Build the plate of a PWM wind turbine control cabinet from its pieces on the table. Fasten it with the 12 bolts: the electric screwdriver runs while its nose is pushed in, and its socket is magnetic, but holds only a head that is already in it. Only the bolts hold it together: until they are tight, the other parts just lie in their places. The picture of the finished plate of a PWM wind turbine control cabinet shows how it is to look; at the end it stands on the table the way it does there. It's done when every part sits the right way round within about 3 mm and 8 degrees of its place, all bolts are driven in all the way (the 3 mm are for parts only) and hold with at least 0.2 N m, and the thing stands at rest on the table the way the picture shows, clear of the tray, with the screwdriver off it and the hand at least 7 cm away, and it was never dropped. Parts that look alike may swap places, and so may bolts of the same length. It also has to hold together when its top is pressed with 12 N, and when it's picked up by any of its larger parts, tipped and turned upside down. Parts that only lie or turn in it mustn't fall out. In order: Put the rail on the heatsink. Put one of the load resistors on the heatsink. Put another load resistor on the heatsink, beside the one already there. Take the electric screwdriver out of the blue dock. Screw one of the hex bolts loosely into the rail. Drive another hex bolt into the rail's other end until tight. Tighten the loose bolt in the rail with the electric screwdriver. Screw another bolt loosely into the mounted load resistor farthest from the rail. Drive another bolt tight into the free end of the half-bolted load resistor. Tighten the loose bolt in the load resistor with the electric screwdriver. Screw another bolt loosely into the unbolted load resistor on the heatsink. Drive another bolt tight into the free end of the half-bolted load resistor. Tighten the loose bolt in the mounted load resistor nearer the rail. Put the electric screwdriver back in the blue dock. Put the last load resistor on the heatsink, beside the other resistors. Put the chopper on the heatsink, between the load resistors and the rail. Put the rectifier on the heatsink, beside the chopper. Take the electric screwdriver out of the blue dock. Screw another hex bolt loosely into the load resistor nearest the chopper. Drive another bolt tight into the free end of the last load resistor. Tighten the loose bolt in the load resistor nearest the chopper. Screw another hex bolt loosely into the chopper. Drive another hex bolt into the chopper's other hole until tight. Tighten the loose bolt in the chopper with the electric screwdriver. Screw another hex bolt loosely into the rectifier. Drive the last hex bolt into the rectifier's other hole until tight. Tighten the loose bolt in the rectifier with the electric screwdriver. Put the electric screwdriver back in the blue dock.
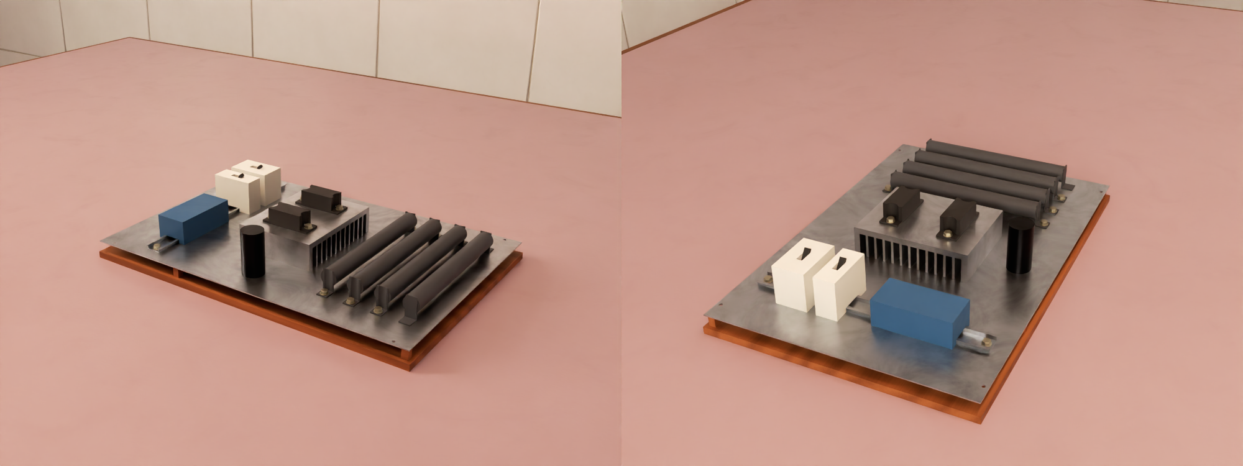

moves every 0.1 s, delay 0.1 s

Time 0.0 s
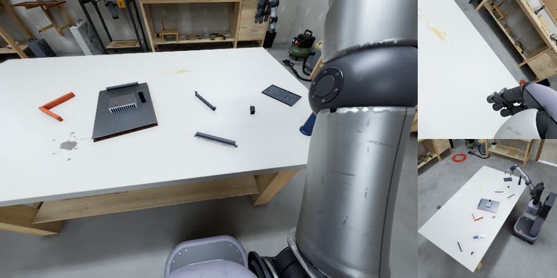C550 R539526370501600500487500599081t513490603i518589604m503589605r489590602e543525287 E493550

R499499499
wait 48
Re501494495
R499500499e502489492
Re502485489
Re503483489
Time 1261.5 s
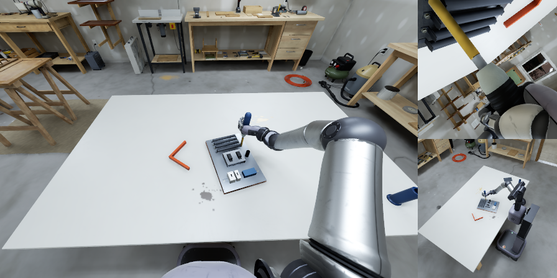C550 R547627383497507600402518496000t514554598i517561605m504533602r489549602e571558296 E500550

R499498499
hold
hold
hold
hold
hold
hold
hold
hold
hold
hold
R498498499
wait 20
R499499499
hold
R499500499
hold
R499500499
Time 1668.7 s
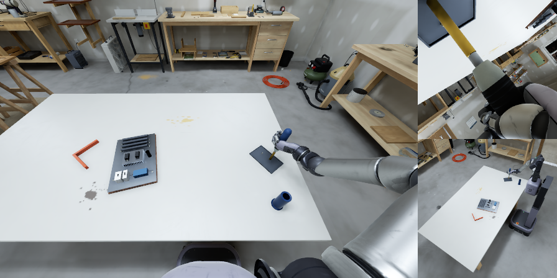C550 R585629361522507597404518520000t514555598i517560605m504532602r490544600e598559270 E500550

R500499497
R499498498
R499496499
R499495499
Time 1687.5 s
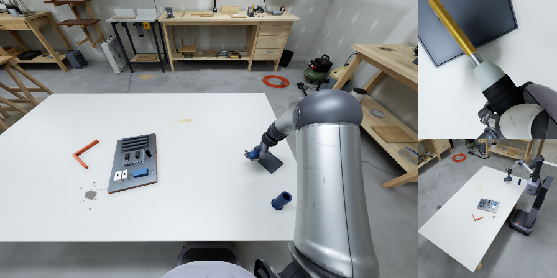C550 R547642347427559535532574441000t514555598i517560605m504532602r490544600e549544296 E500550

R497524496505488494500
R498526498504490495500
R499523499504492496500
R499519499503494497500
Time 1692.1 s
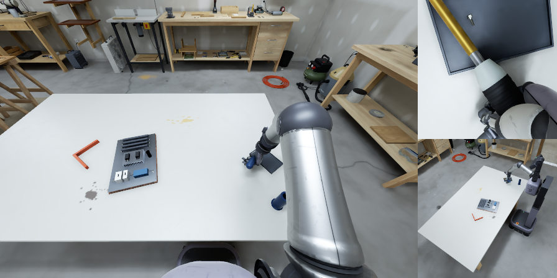C550 R546656348427562527548576456000t514555598i517560605m504532602r490544600e547553301 E500550

R500498501508504508500
R501498501505502505500
R502498501
hold
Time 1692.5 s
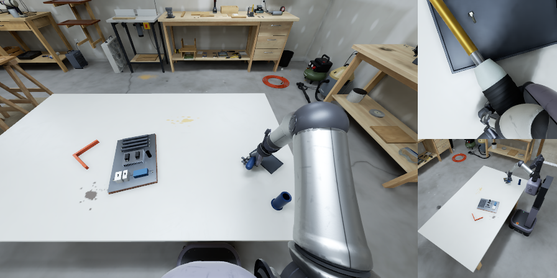C550 R546656349423554535540583461000t514555598i517560605m504532602r490544600e553552300 E500550

hold
hold
R500499501
hold
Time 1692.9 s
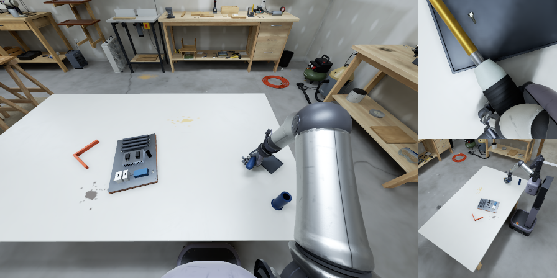C550 R546656349423553535539583461000t514555598i517560605m504532602r490544600e554552300 E500550

hold
hold
R498499499
R497499499501500502500
R496498499505503507500
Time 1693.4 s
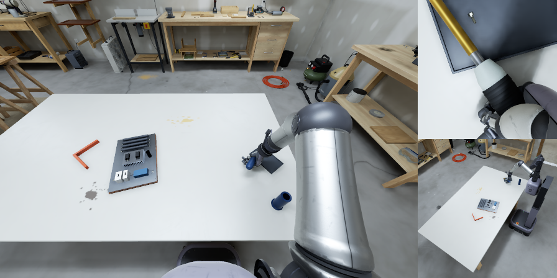C550 R546656349423553536539583461000t514555598i517560605m504532602r490544600e554552300 E500550

R498497500508504510500
R501496501
R502497502504502505500
R501498501
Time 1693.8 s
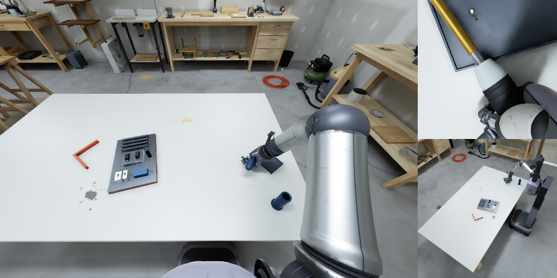C550 R546655349420543542530589466000t514555598i517560605m504532602r490544600e560552298 E500550

hold
hold
hold
hold
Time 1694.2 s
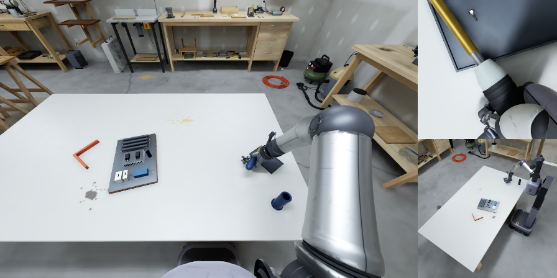C550 R546655350420542543529590466000t514555598i517560605m504532602r490544600e562553298 E500550

hold
hold
R499499499
R498499498
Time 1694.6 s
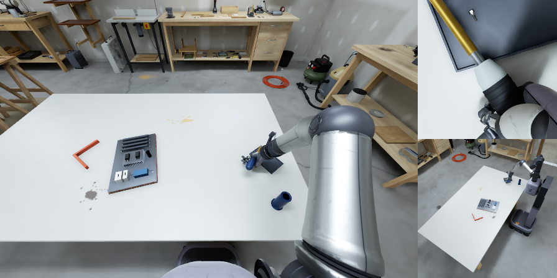C550 R546655350420542543528590466000t514555598i517560605m504532602r490544600e562553298 E500550

R497498498502501503500
R497497499506503508500
R499496500507504509500
R502497502505503507500
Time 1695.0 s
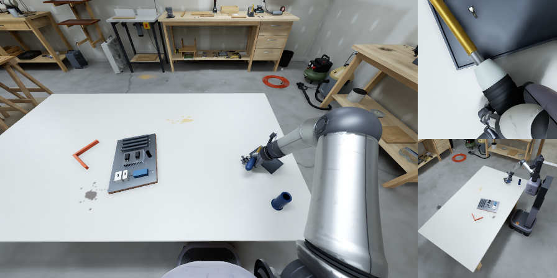C550 R545654349419536546524592469000t514555598i517560605m504532602r490544600e565553296 E500550

hold
hold
hold
hold
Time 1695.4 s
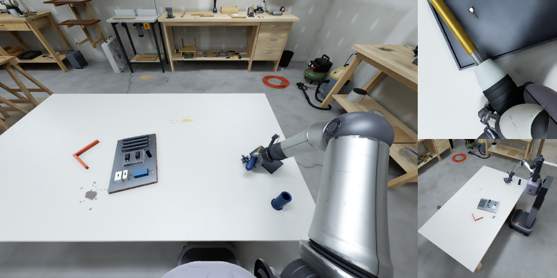C550 R546654350418531549519594472000t514555598i517560605m504532602r490544600e570554295 E500550

R501499500
hold
hold
hold
R499499500
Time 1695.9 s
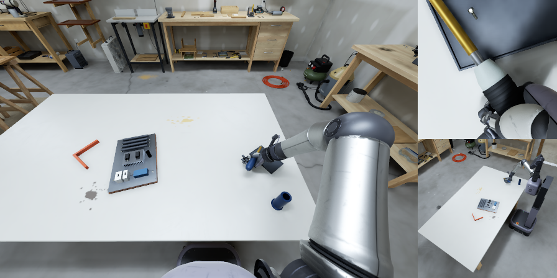C550 R546654350418531549518594472000t514555598i517560605m504532602r490544600e570554295 E500550

R497498499
R497497499503501504500
R497495499507504510500
R500496500507504510500
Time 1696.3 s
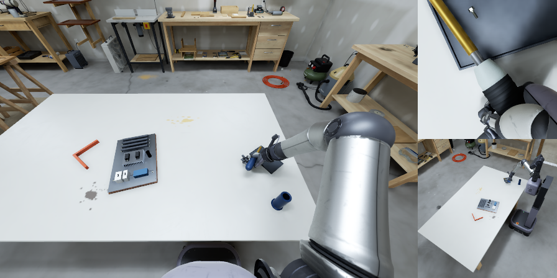C550 R546654350418530549518594472000t514555598i517560605m504532602r490544600e570554294 E500550

R502496501505503507500
R502497502
hold
hold
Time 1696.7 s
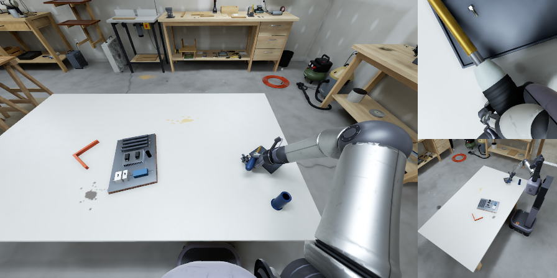C550 R546652350418519554508597478000t514555598i517560605m504532602r490544600e577557292 E500550

hold
hold
hold
hold
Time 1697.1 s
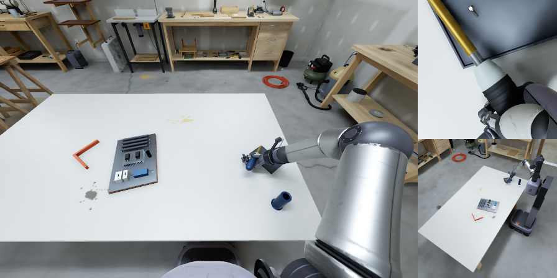C550 R546652351418519555507597478000t514555598i517560605m504532602r490544600e578557292 E500550

hold
R498499499
R497499498500500501500
R497497498504502506500
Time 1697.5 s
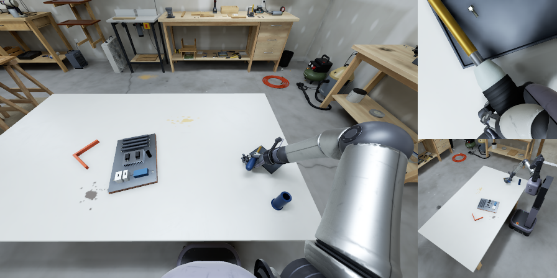C550 R546652351418519555508597478000t514555598i517560605m504532602r490544600e578557292 E500550

R498496499506504510500
R501496500506504509500
R503497501504502506500
R503497502
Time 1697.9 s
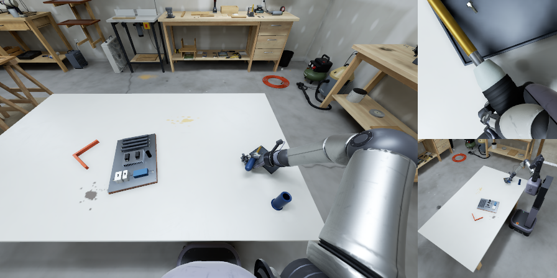C550 R546652350419509558499599483000t514555598i517560605m504532602r490544600e582560289 E500550

R501498501
hold
hold
hold
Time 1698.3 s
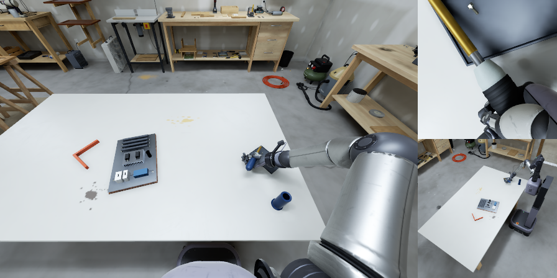C550 R546651351419506559496599485000t514555598i517560605m504532602r490544600e584561288 E500550

hold
hold
R499500500
R497500499
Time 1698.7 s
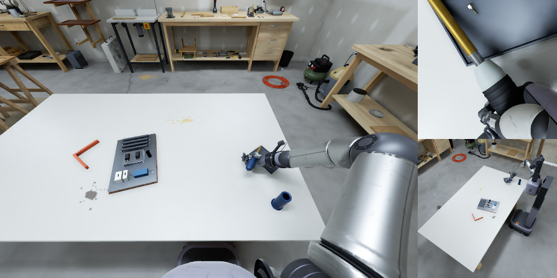C550 R546651351419506559496599485000t514555598i517560605m504532602r490544600e584561288 E500550

R497499499501501503500
R498497499505503508500
R500495500506504510500e521518486
R503495501505503508500
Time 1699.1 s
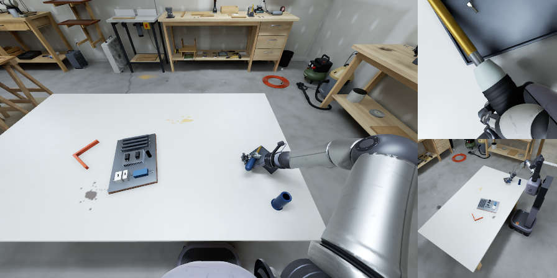C550 R546651351420503560493599486000t514555598i517560605m504532602r490544600e586562287 E500550

hold
R502498501
hold
hold
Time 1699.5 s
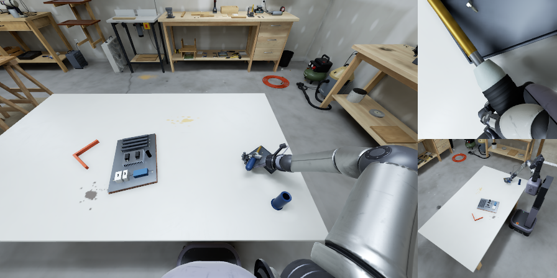C550 R547650351422495562486599491000t514555598i517560605m504532602r490544600e590566284 E500550

hold
hold
hold
hold
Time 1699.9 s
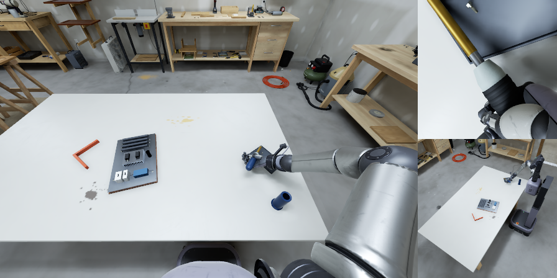C550 R547650351422494562486599491000t514555598i517560605m504532602r490544600e590566284 E500550

R499499500
R497499499
R497498499503501504500
R498496499506504509500
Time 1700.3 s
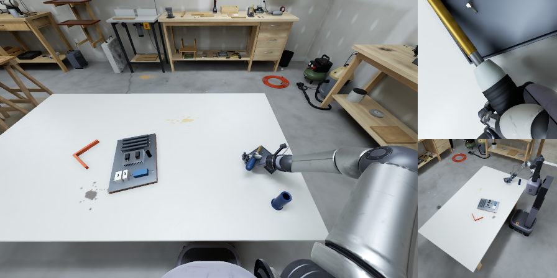C550 R547650351422494563486599491000t514555598i517560605m504532602r490544600e590566284 E500550

R501496499507504510500
R503496501
hold
R501498502
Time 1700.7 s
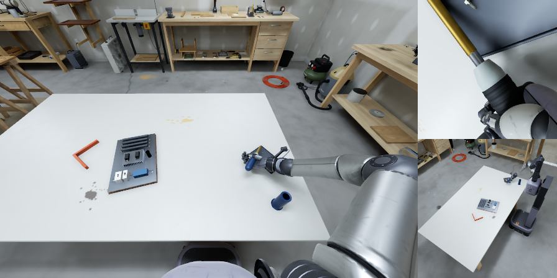C550 R547649351425484565477597498000t514555598i517560605m504532602r490544600e593570281 E500550

R500499501500500501500
hold
R500499501
hold
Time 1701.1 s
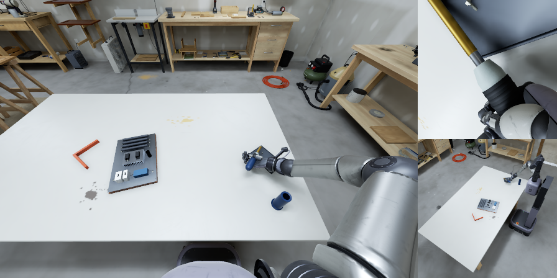C550 R547648351426482565475597499000t514555598i517560605m504532602r490544600e594571281 E500550

hold
hold
R499499499
R497499498
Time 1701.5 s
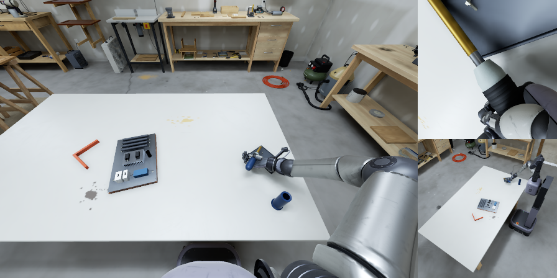C550 R547648352426482565475597499000t514555598i517560605m504532602r490544600e594571281 E500550

R497499497
R497498497499499499500
R498498497498498497500
R498498497495497494500
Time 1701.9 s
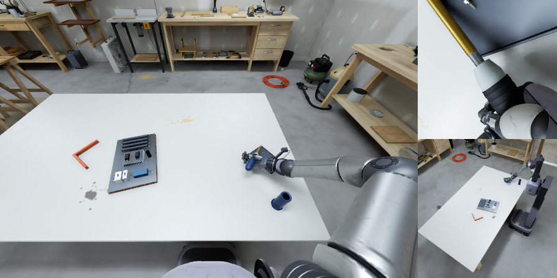C550 R547648351426482565475597499000t514555598i517560605m504532602r490544600e594571281 E500550

R498500497492495489500
R497501498490493485500
R498503498488492483500
R498503499487491482500
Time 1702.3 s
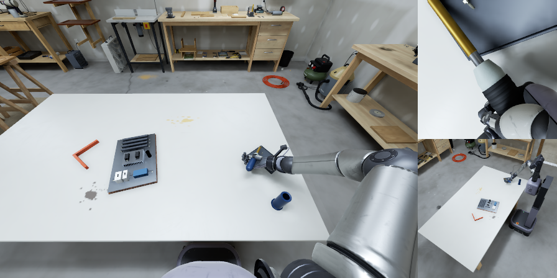C550 R546649350422494562485598491000t514555598i517560605m504532602r490544600e590565283 E500550

R499503499487492481500t503512492
R498503499487492481500
R498503498487492481500t503512493m501495497
R499503498487491482500t502511494
